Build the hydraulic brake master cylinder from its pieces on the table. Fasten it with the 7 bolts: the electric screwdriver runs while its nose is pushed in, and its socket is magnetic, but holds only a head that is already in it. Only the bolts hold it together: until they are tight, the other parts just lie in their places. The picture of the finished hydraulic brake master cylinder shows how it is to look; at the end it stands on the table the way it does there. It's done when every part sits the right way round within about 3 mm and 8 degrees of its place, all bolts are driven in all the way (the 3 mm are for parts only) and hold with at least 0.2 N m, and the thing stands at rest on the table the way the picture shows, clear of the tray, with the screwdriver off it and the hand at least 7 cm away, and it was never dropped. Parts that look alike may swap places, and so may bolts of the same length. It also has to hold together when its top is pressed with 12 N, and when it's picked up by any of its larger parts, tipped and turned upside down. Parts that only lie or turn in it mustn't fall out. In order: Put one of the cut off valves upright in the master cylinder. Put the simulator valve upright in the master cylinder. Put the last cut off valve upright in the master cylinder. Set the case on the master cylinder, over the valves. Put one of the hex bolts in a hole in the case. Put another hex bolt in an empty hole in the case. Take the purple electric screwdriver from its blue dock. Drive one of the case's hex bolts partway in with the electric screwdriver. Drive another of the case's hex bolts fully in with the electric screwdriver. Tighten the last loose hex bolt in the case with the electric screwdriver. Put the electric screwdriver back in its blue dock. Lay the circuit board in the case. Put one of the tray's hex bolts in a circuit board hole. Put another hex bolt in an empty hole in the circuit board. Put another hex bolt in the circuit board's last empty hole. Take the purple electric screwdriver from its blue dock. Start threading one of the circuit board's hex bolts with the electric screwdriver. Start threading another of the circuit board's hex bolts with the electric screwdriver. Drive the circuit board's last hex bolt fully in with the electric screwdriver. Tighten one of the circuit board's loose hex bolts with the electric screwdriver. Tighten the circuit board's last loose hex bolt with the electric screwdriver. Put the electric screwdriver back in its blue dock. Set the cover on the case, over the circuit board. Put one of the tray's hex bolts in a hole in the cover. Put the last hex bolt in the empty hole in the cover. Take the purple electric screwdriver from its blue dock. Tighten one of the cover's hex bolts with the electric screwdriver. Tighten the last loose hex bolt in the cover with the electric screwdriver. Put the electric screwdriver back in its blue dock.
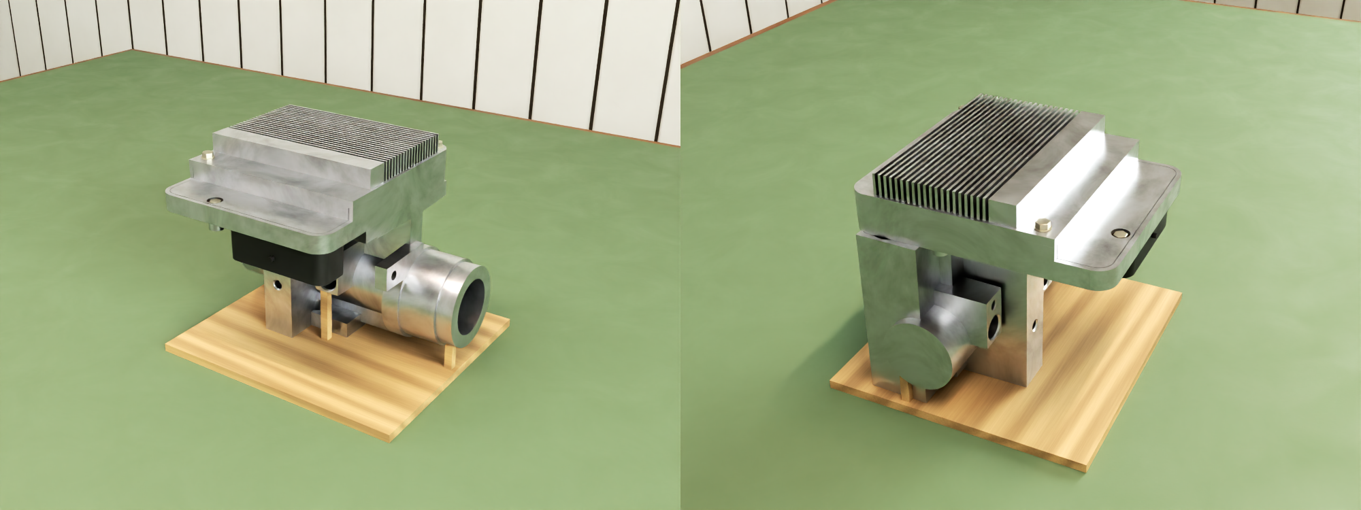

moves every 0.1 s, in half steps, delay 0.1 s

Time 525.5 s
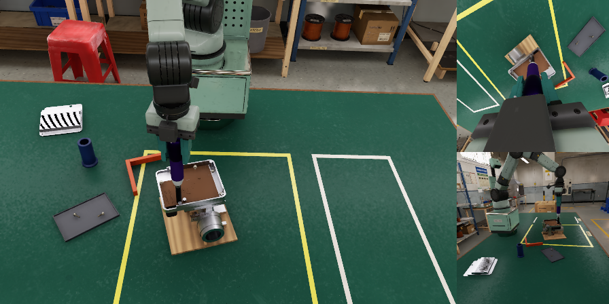C544 R480650397500600501401500517035e471552467

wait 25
R499500502
R499486502
R501474507
R508470523
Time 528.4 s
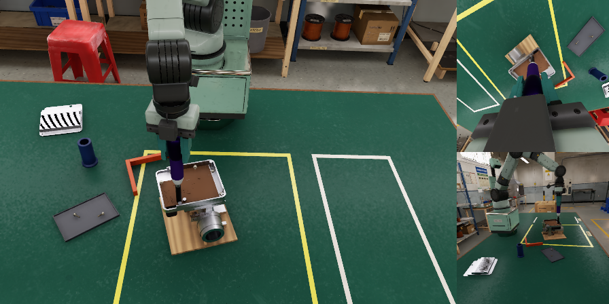C544 R480648397500600501401500517035e471551468

R514476543
R520484565e506464553
R525490580
R526494587
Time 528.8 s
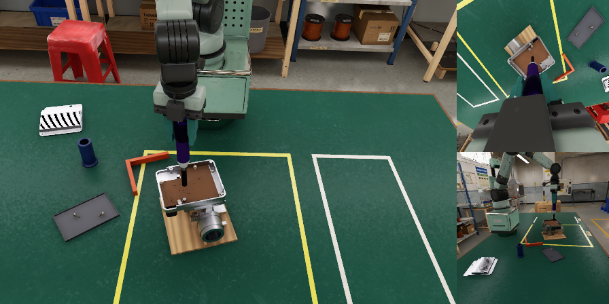C544 R484644408500600501401500517035e472546476

R523498579
R518504564
R511510541
R506512522
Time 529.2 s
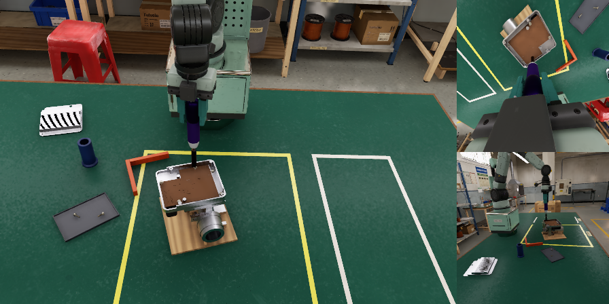C544 R488645424500600501401500517035e476539488

R502512510
hold
hold
R501498498
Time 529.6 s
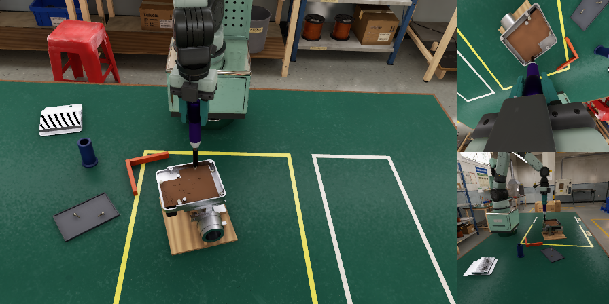C544 R488647426500600501401500517035e477539489

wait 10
R498500499
R499502497
R499504497
R500506500
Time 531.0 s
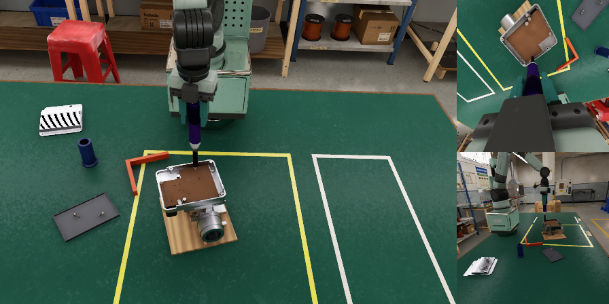C544 R488647425500600501401500517035e476539488

R499508502
R499506502
R499508502
R499508502
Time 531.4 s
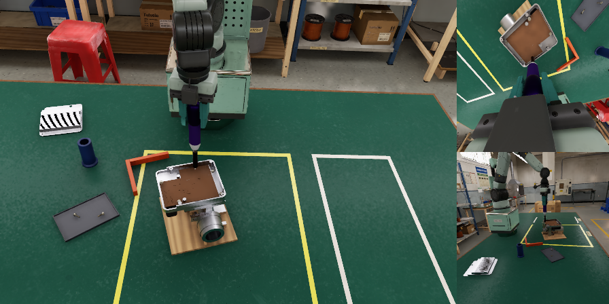C544 R488648425500600501401500517035e476539487

R499508502
R501510503
R501512503
hold
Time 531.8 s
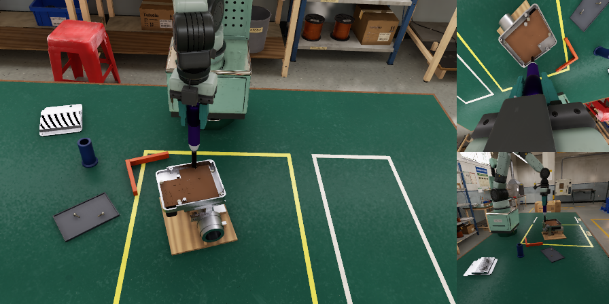C544 R488649425499600501401499517035e476539487

hold
hold
R501508503
hold
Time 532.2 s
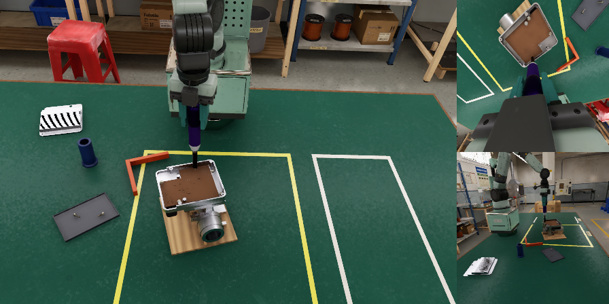C544 R488649425500600502401500517035e476539487

R498506504
R498506504
R498508504
hold
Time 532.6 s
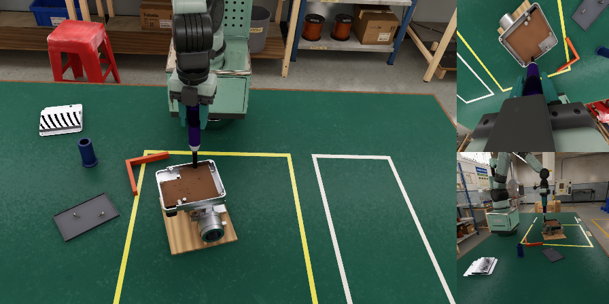C544 R488650426500600501401500517035e476539487

hold
hold
R501508503
hold
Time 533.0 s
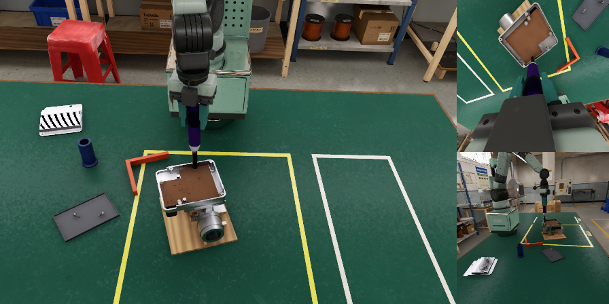C544 R488650426500600501401500517035e476539487

hold
R498508504
hold
hold
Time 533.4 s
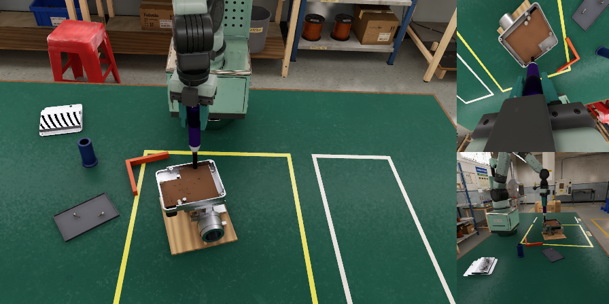C544 R488650426500600501401500517035e476539487

R499506502
R499508502
hold
hold
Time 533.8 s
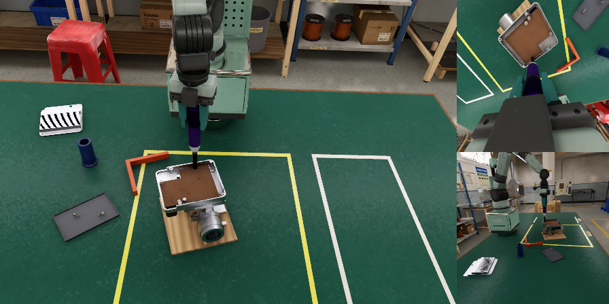C544 R488650426500600501401500517035e476539487

hold
R499508502
hold
hold
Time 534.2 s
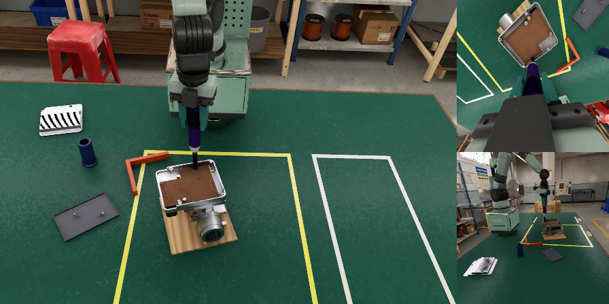C544 R488651426500600501401500517035e476540487

R498508504
hold
R499508502
hold
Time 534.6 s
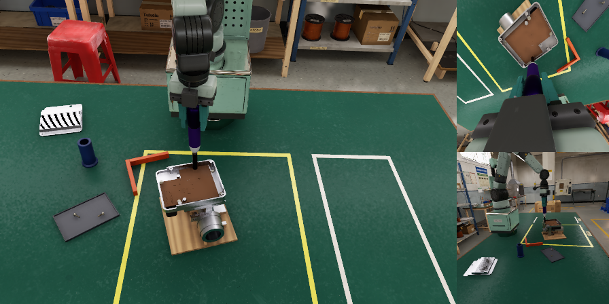C544 R488651426500600501401500516035e476540487

hold
hold
hold
hold
